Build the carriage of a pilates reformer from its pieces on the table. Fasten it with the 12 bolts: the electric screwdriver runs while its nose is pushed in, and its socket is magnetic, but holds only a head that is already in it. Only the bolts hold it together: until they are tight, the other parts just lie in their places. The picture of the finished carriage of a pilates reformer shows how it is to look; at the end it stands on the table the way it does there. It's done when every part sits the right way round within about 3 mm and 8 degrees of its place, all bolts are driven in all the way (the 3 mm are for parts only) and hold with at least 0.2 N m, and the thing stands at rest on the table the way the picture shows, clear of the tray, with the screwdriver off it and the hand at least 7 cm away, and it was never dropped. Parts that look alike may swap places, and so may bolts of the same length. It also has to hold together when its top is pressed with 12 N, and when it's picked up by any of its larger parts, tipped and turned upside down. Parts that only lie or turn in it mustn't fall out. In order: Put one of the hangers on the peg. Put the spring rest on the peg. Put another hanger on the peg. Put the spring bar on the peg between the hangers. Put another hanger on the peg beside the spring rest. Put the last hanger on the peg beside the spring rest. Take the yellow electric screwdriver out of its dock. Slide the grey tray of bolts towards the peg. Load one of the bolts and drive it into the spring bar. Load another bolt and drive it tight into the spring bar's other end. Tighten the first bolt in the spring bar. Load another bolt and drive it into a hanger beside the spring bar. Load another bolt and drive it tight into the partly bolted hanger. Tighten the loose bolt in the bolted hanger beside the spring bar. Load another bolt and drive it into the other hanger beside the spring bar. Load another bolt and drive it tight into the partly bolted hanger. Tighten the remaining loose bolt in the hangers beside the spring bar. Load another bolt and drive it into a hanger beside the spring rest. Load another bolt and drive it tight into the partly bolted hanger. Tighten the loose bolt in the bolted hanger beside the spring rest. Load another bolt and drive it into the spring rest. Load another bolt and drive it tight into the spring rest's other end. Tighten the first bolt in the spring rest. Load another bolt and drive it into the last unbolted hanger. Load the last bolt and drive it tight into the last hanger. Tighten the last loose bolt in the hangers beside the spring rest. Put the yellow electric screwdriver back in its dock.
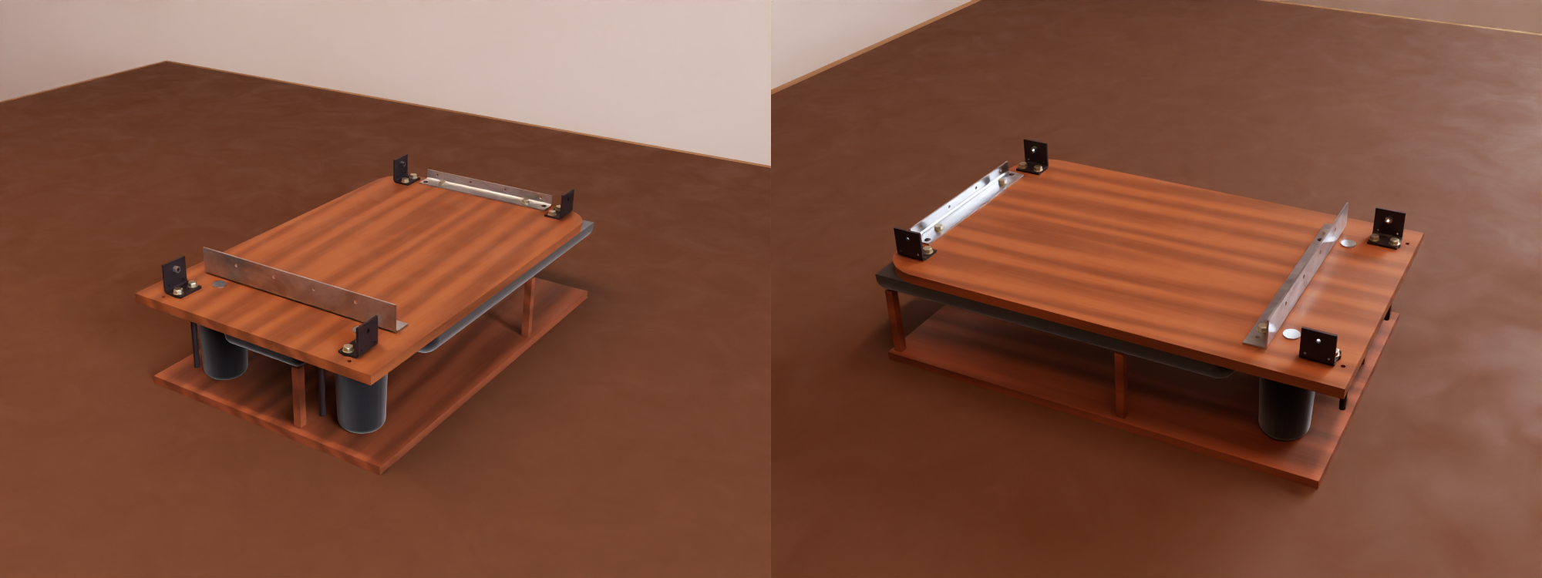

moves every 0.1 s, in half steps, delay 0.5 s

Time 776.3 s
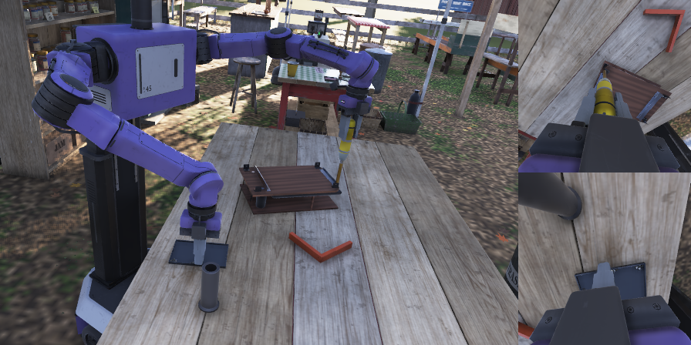C526 R477665448500599489400500504000e407565443 L580607542500600497411499454034e523550603

hold
hold
hold
hold
hold
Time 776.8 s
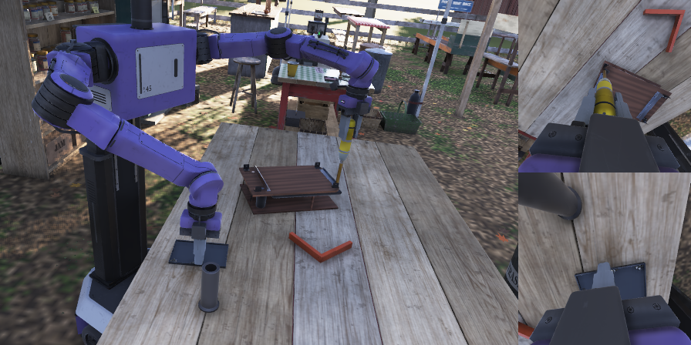C526 R477665448500599489400500504000e407565443 L580607542500600497411499454034e523550603

hold
hold
hold
hold
hold
